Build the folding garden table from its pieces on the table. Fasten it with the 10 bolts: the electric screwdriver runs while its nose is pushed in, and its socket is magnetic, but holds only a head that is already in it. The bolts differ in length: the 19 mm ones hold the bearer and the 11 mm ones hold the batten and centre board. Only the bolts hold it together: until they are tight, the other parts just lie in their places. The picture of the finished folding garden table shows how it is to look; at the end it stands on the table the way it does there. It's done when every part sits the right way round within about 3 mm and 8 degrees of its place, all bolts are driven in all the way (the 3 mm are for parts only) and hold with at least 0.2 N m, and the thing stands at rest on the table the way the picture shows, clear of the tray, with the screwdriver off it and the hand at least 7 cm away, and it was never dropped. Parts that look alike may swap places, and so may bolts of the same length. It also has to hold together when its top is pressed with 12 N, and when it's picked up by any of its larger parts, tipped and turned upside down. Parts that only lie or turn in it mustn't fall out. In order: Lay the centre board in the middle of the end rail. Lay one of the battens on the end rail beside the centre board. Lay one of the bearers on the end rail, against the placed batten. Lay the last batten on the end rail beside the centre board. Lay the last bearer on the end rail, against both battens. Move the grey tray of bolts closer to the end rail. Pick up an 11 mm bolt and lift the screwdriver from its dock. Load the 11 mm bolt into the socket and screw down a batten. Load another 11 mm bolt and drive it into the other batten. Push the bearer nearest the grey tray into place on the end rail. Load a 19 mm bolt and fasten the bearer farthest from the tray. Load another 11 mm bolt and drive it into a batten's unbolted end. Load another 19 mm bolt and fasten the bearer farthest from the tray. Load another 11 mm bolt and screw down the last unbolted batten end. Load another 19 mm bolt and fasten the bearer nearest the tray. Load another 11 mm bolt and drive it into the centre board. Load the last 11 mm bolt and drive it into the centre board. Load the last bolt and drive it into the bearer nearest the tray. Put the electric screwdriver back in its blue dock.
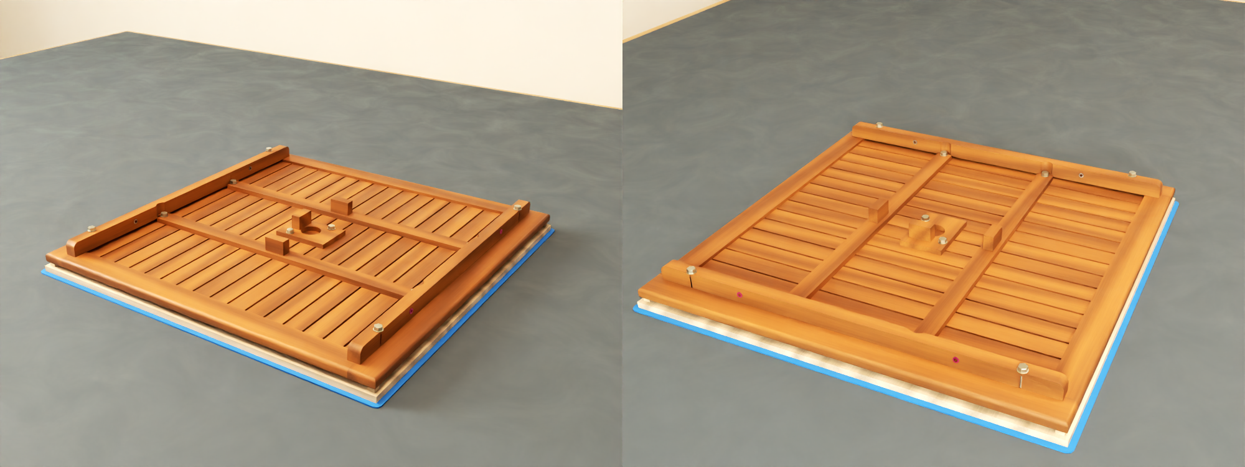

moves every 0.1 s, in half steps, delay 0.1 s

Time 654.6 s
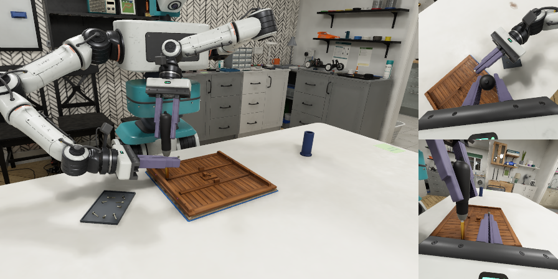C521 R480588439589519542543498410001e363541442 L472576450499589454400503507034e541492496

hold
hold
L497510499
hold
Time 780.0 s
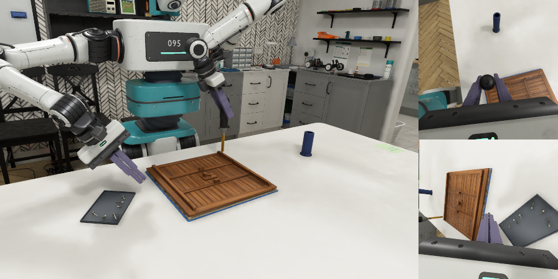C521 R458597432556579525438560449001e354522443 L516573504542588523543503410034e549471511

R538486512474456453500
R537484510471460452500
R537484510468464451500 L504514498
R537484510468466451500
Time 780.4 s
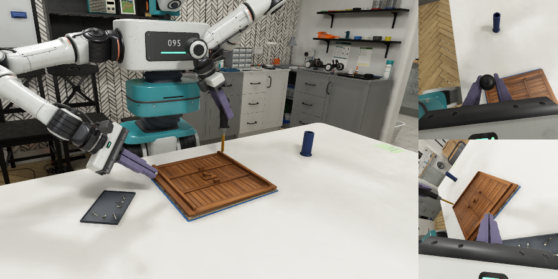C521 R465594435572562532482561423001e355526443 L516573504542588523543503410034e549471511

R537484510466468450500
R537484510463472449500
R538482508462476448500 L503514501
R535484507464478451500
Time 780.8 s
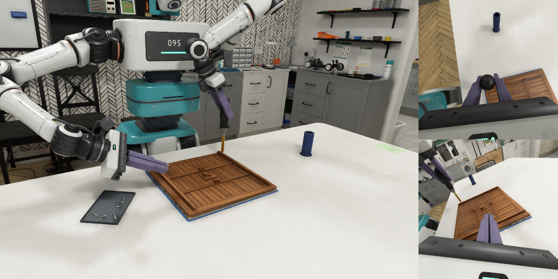C521 R473591437583541538522538410001e357534444 L516573504542588523543503410034e549472511

R530488507468484456500
R523492506476488465500e516530501
R514494506482492478500 L502514499
R508496503489496488500
